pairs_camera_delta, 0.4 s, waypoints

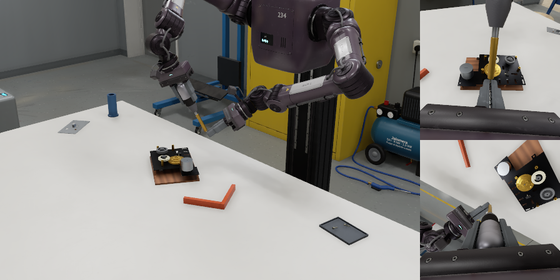R -72 -137 1767, 45 80 41, -84 21 51, 35. L 2 -26 1824, -82 56 14, -11 -40 91, 2. Base. Camera 842, -1 -92 -40

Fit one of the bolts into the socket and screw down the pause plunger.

R: position x=+0 y=-2 z=-1 rotation rx=+0.1 ry=+0.2 rz=-0.2 grip=-35 | L: position x=+0 y=+1 z=+1 rotation rx=+0.1 ry=+0.0 rz=+0.2 grip=+10 | base forward=+0 left=+1 turn_left=+0.0
